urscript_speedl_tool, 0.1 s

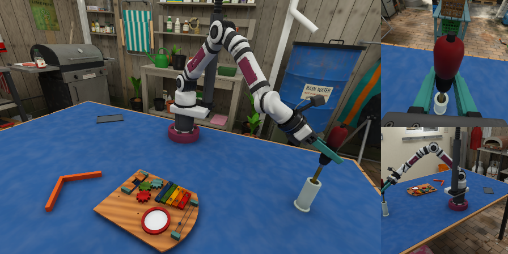R 425 268 403, 83 50 -24, -28 0 -96, 29. Camera 485, 3 46 89, 100 -7 0

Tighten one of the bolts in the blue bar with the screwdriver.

speedl(in_tool([0.088, 0.012, -0.103, 0.00, 0.00, 0.00]), a=5)
rq_move(194)
